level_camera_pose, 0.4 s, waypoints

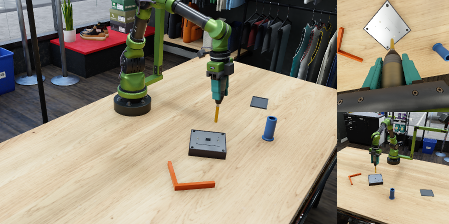R 207 504 1080, 11 99 -9, 63 0 77, 38. Camera 732, 2 48 88, 100 -5 0
R552626520511599491563500577038

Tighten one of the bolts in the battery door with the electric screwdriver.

R539637520510599491569500573000
